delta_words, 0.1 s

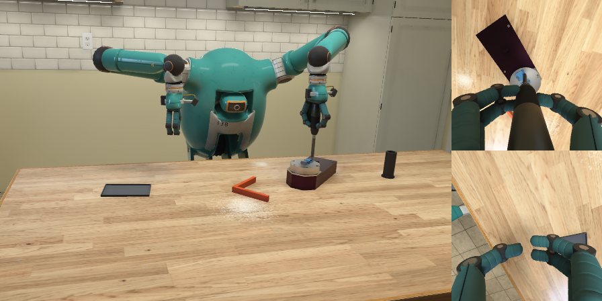R -159 375 1476, 3 100 1, -8 2 -100, 11, tips 0 -14 129, 12 13 131, -12 13 131. L 313 330 1453, 3 100 -5, 42 -5 -90, 19, tips 0 20 129, 12 -17 130, -12 -14 130. Base. Camera 527, 1 28 96, 100 -4 0

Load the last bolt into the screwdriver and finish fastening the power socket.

R left 8 up 1 near 2 ccw 1 tipleft 1 open 1t500500500i500500500m500500500 L up 1 close 15t500487494i500515491m500508496
